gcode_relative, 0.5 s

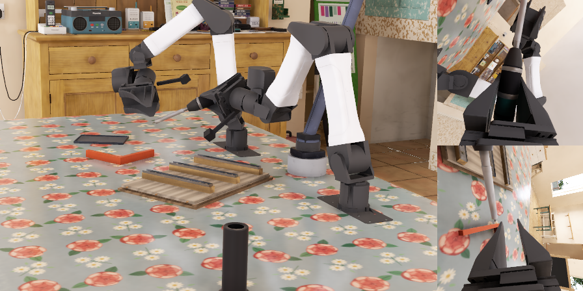R 330 -279 134, 43 82 -38, 33 25 91, 26. L 200 -202 164, 20 -98 6, 51 15 85, 34. Camera 938 1542 473, -40 -89 -22, -92 40 2

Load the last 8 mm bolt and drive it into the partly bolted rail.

T1 G91 G1 X0.0 Y44.5 Z3.8 A-8.6 B2.0 C14.4 S28.9
T2 G91 G1 X17.7 Y-5.8 Z14.8 A4.4 B16.5 C4.0 S24.1
